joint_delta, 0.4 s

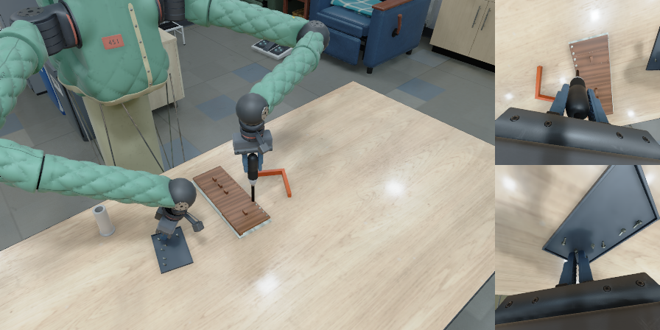R joints 88 37 -118 103 -88 81 27, 663 -201 778, -30 -23 -93, 62 -79 0, 6. L joints 77 38 -86 108 -101 90 39, 730 95 933, -1 0 -100, -50 -87 0, 32. Torso joints 705. Base. Camera 1422 -450 1693, -61 46 -65, 62 78 -2

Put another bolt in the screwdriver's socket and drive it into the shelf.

R500500500499501500499496 L498500498499496498500468 B500500500
